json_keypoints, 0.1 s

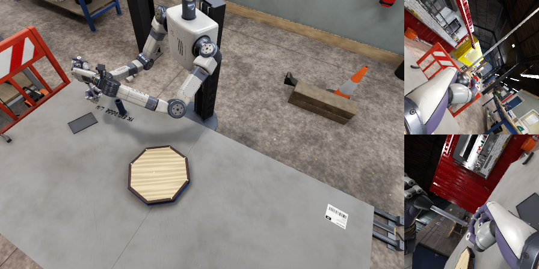R 665 -6 190, 8 97 22, 100 -8 1, 0, tips 18 39 106, 20 51 108, 6 45 62, -10 42 56, -22 42 51. L 643 -73 390, -23 -97 6, -97 22 -14, 0, tips 36 -63 103, 20 -36 71, 5 -34 71, -9 -30 66, -21 -29 65. Base. Camera 703 923 1048, -36 -40 -84, -79 61 5
{"right": {"points": [655.3, -122.8, 163.8, 654.7, -5.2, 189.8, 674.6, -6.8, 189.9], "thumb": [17.9, 39.1, 106.4], "index": [19.6, 51.1, 108.2], "middle": [6.2, 44.6, 62.4], "ring": [-10.0, 42.5, 56.0], "little": [-21.8, 41.6, 50.7]}, "left": {"points": [670.7, 43.6, 382.9, 633.6, -70.8, 389.1, 652.9, -75.1, 391.9], "thumb": [35.8, -63.2, 102.5], "index": [19.7, -35.7, 70.8], "middle": [5.5, -34.2, 70.6], "ring": [-8.8, -29.8, 66.0], "little": [-21.0, -28.5, 65.5]}, "base": [0.0, 0.0, 0.000]}

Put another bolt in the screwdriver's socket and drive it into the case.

{"right": {"points": [655.4, -121.8, 164.8, 654.8, -4.2, 190.7, 674.7, -5.8, 190.9], "thumb": [18.8, 43.8, 104.1], "index": [20.3, 47.5, 105.7], "middle": [6.2, 44.7, 62.4], "ring": [-10.1, 42.7, 55.9], "little": [-21.5, 41.7, 50.6]}, "left": {"points": [670.7, 43.7, 383.5, 633.6, -70.8, 388.9, 652.9, -75.1, 391.8], "thumb": [34.4, -65.7, 101.4], "index": [20.8, -43.6, 55.1], "middle": [5.4, -45.1, 55.8], "ring": [-10.6, -41.5, 55.6], "little": [-21.9, -40.5, 46.5]}}
